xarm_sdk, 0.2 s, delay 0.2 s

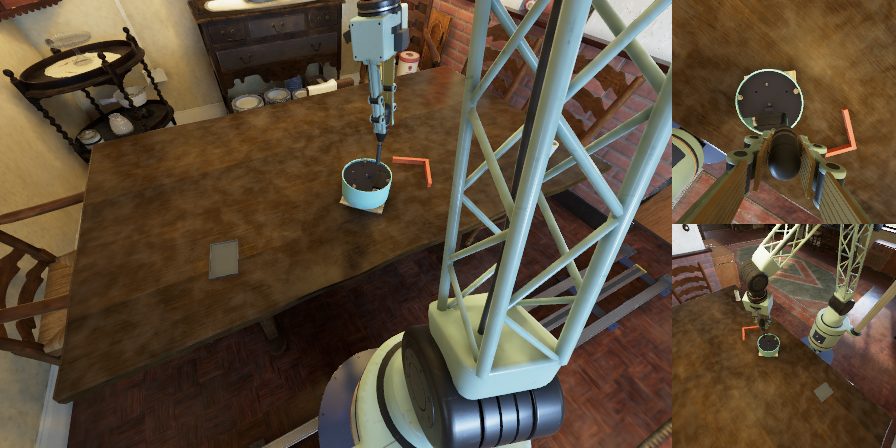R 615 -214 261, -16 -11 -98, 54 -84 1, 36. Base. Camera 49 179 670, 56 -25 -79, -41 -91 0
arm.set_servo_cartesian([614.9, -213.9, 260.6, 179.6, 11.1, 32.9])
arm.set_gripper_position(173)
base.move(0.0, 0.0, 0.0)

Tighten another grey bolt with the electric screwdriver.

arm.set_servo_cartesian([658.2, -205.2, 259.2, 179.3, 10.7, 31.7])
arm.set_gripper_position(128)
base.move(0.0, 0.1, 0.0)
